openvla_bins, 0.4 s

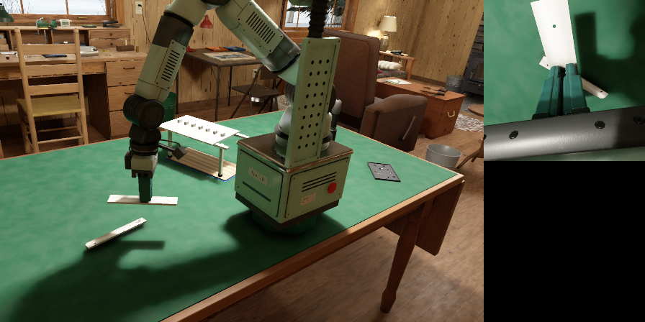R -246 87 967, -9 90 42, 7 43 -90, 7. Camera 1392, 8 -90 -42

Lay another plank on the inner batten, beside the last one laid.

157 86 183 131 86 108 1
